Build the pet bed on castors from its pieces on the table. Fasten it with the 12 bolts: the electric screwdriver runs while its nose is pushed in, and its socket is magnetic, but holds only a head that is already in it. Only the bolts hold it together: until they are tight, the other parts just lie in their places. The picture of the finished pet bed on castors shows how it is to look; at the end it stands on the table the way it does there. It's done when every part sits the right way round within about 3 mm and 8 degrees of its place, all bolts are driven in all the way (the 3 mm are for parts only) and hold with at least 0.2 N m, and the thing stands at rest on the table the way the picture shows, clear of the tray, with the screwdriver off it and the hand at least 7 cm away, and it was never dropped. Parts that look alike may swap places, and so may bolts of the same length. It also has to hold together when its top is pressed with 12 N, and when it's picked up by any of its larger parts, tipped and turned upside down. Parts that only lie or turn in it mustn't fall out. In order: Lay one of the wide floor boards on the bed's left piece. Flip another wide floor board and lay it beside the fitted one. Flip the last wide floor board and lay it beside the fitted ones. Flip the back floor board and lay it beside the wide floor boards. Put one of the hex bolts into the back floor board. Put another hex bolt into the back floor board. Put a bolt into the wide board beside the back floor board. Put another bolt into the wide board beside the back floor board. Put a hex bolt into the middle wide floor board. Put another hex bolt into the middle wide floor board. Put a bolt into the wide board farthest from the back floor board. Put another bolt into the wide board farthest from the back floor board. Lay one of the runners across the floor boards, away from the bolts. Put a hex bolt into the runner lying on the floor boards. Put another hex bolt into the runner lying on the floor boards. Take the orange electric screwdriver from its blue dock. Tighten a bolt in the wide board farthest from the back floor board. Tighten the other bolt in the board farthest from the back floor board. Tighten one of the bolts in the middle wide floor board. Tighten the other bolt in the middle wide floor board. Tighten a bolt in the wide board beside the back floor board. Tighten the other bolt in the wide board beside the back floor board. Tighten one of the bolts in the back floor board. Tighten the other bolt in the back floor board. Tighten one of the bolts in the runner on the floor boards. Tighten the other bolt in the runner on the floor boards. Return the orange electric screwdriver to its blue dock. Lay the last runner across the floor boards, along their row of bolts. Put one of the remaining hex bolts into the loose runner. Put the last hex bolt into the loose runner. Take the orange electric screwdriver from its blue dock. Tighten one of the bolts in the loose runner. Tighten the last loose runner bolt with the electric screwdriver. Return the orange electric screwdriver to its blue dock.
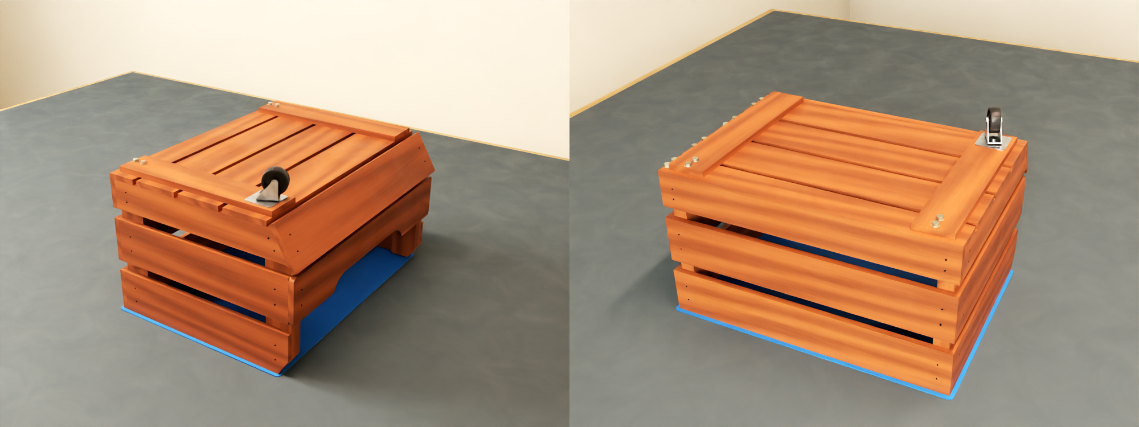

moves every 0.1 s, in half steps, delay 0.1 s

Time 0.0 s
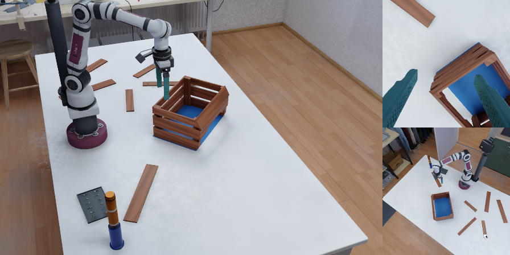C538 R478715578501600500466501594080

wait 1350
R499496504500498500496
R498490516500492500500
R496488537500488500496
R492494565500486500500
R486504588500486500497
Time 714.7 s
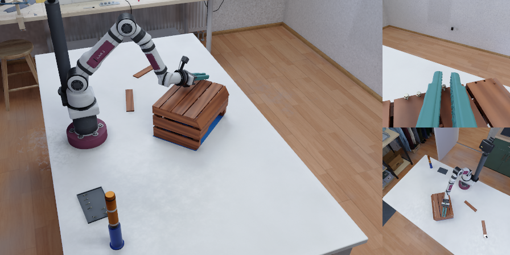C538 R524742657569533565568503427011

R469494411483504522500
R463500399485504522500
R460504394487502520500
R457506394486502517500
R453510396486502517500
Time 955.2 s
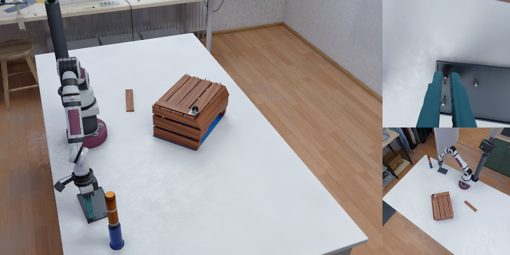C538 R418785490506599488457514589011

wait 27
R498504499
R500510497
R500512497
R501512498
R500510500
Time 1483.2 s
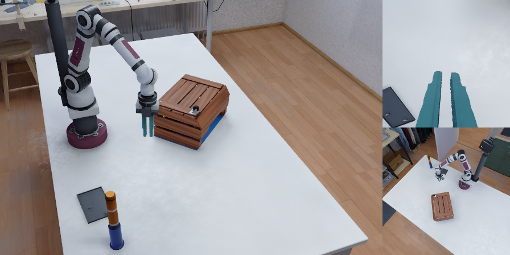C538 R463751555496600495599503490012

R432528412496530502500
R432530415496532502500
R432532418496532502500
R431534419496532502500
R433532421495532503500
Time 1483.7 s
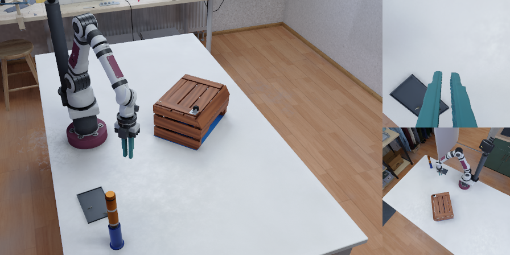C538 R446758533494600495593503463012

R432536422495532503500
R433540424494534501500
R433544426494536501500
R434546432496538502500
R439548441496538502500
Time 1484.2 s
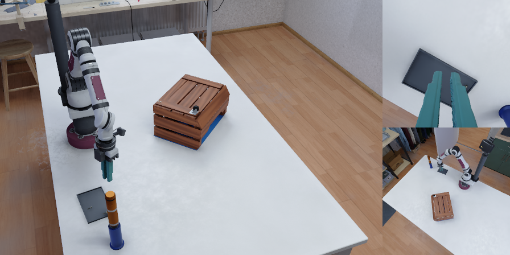C538 R429768513493600495578503437012

R447550450494538501500
R462548464494536501500
R476546476496534502500
R487542487496522502500
R495536493497512500500
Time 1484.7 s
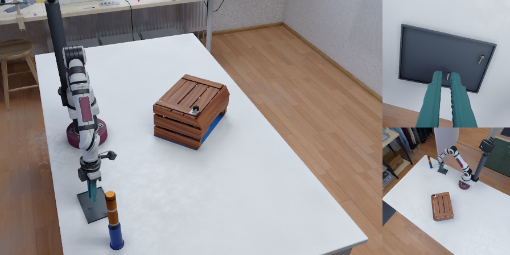C538 R417780502491599496553502415012

R498522499
hold
hold
hold
hold
hold
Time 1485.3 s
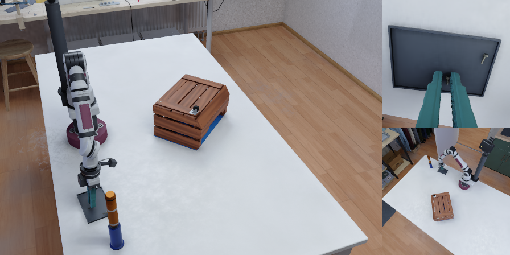C538 R417785502490599495549501413012

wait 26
R500502497
R501506496
R502510494
R501512496
R500510497
R500508500
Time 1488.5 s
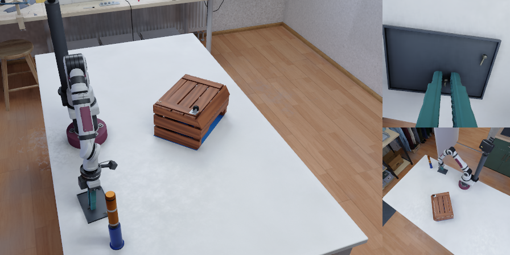C538 R417788501490599496549501413012

R500506500
hold
R500502500
R500502500500500500488
hold
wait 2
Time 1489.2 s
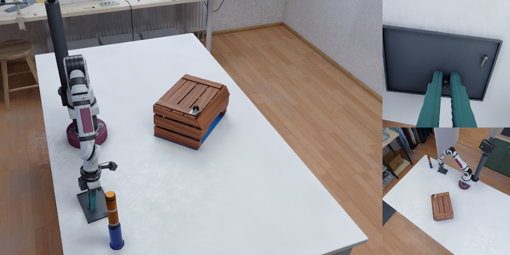C538 R417788500490599495549501413007

hold
R500498500
R499490502
R499486502
R500486500
R501490498
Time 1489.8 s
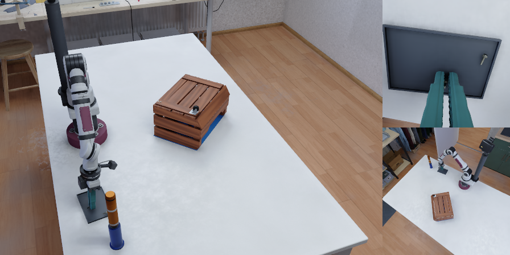C538 R417787501490599495549501413006

R500494500
R500498500
hold
hold
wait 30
R502496501501500498500
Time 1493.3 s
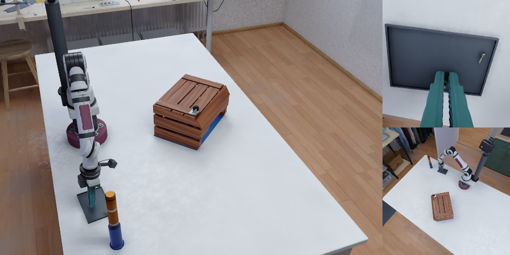C538 R417785501490599495549501413006

R505486504505500494500
R516474515509498489500
R535458533513496480500
R554450551517494475500
R568448565517494475500
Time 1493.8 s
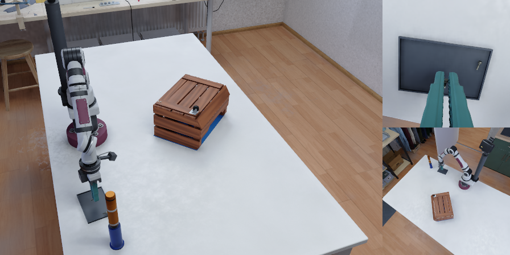C538 R422779505500600502550502414006

R574452577516496477500
R573456584516496477500
R570460589516496480500
R567460592515496481500
R563460594515496481500
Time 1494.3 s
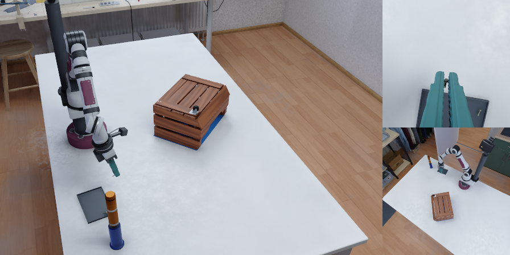C538 R441766528519597515554503416006

R560462594513496480500
R558464595515496481500
R556464593515496481500
R556462596515496481500
R557462599513496480500
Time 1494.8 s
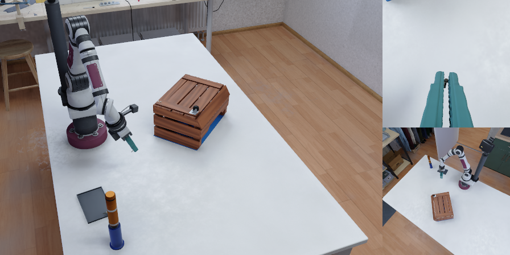C538 R454758550531592525557503418006

R555464601515496481500
R557466599515496481500
R558468597515496481500
R561470597513496480500
R561472600513496480500
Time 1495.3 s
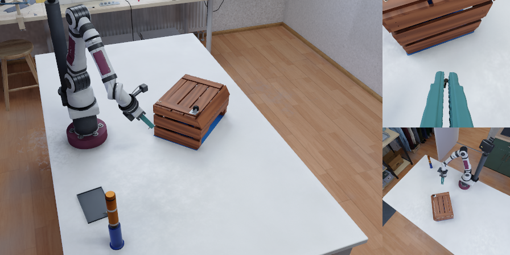C538 R468749575543583535560502420006

R557472602515496481500
R554470602515496481500
R553472604514496483500
R550476604512496482500
R549478606512496482500
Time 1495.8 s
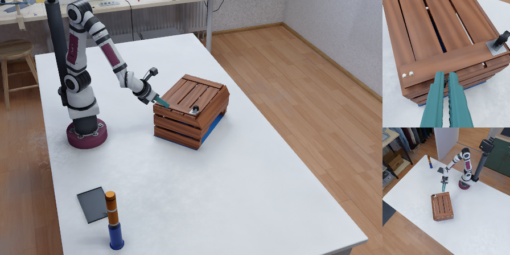C538 R482742601553572544563501422006

R548480607514496483500
R543482606514496483500
R538484607515498481500
R535486607513496480500
R531488609512496482500
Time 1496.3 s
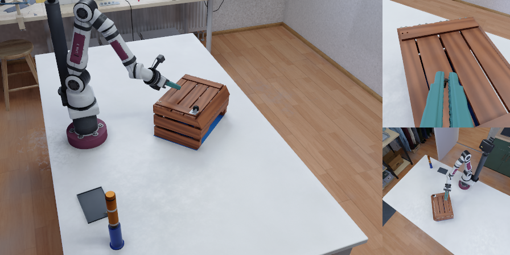C538 R493738628562559552565500424006

R527490611512496482500
R521494614516494480500
R517500613519494477500
R514506604518494474500
R510514577517494475500
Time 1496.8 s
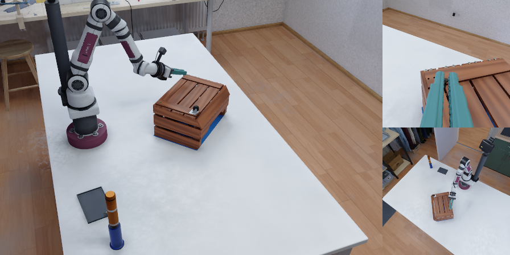C538 R499737659569538562568497426006

R505520548515494478500
R499522520508496486500
R498522503
R498514499501500498500
hold
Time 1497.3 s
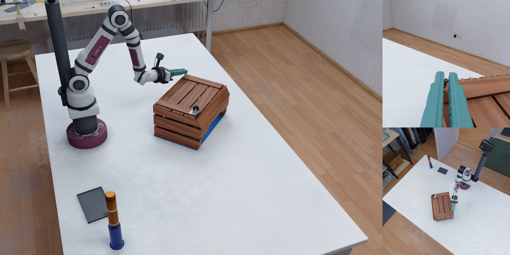C538 R500742665571526566569495428006

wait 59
R498502499
hold
R498504499
R498502499
hold
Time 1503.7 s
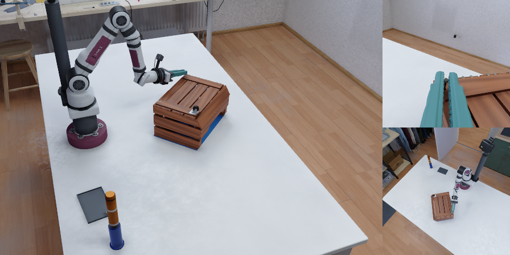C538 R499742665571526566569495428006

hold
hold
hold
hold
hold
hold
hold
hold
hold
hold
hold
hold
hold
hold
hold
hold
hold
hold
hold
hold
hold
hold
hold
hold
hold
hold
hold
hold
hold
hold
hold
hold
hold
hold
hold
hold
hold
hold
hold
hold
hold
hold
hold
hold
hold
hold
hold
hold
hold
hold
hold
hold
hold
hold
hold
hold
hold
hold
R502500501
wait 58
R500502500
R500504500
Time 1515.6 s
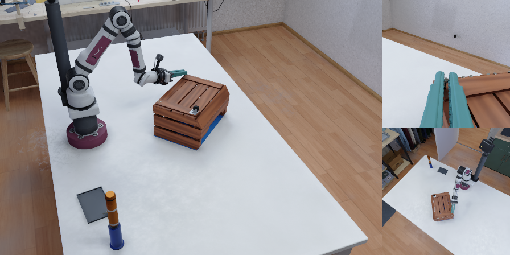C538 R499743665571526566569495428006

R500506500
hold
R500504500
R500504500
R500504500
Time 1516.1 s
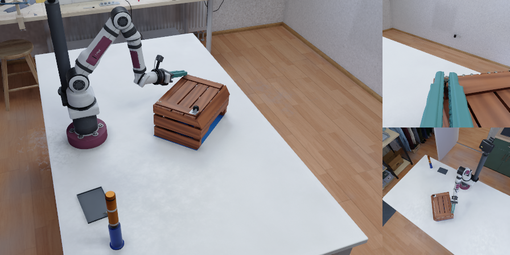C538 R499744665571526566569495428006

R500504500
R500504500
R500504500
R500504500
hold
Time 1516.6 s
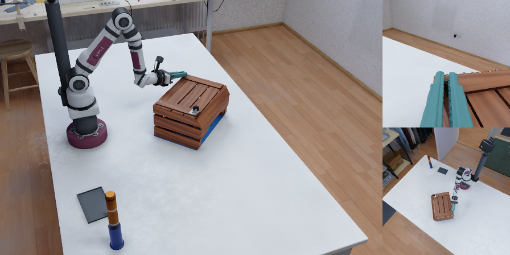C538 R499745665571526566569495428006

R500502500
hold
hold
hold
hold
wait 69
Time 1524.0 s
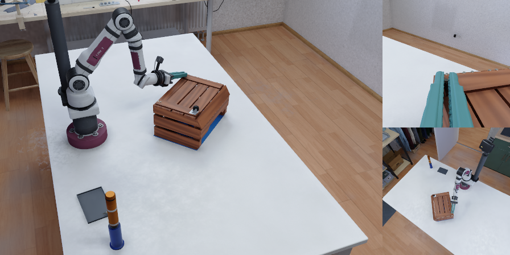C538 R499745665571526566569495428006

hold
hold
hold
hold
hold
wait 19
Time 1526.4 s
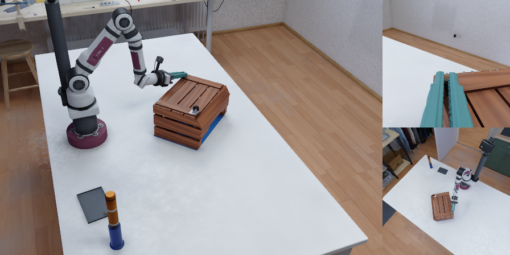C538 R499745665571526566569495428006

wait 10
R500502500500500500514
R500502500500500500505
hold
hold
R500490500500500503500
R500476497499502504500
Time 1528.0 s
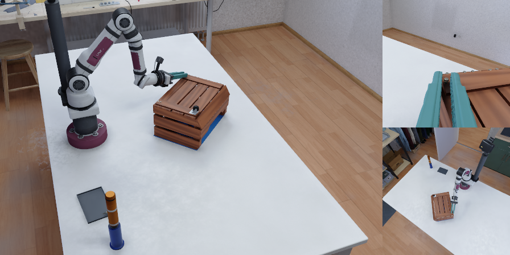C538 R499745665571526566569495428011

R500466484494504508500
R497466462486506517500
R492472433484508523500
R487480408484510523500
R484490392485510522500
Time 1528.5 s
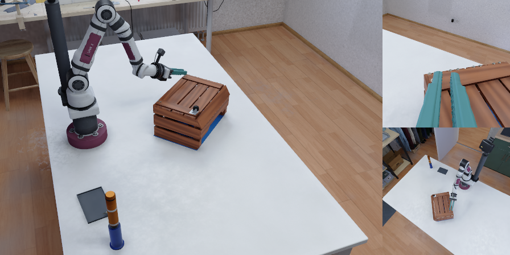C538 R498738655569540560566497425011

R479496389487510520500
R475502388487508520500
R472506391486508517500
R471508392488508516500
R467510394489508517500
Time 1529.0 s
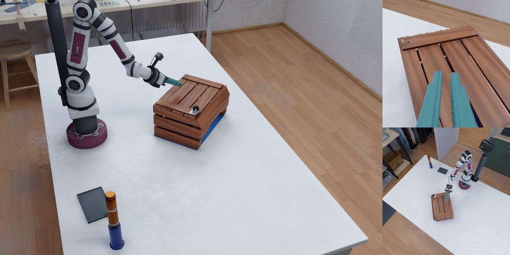C538 R492737627566557549561498421011

R464514394489508517500
R461518395486506517500
R459522398486506517500
R457524397488506518500
R454528397488508518500
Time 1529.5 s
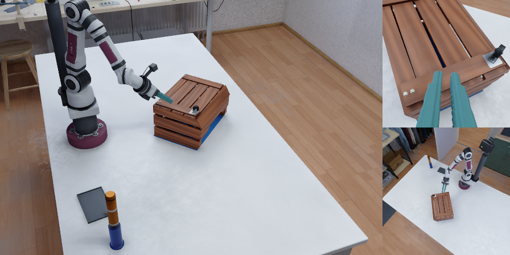C538 R482741597559571539556499417011

R453530396488508518500
R454532397488506518500
R456532395488506518500
R457534397486506517500
R457534397486508517500
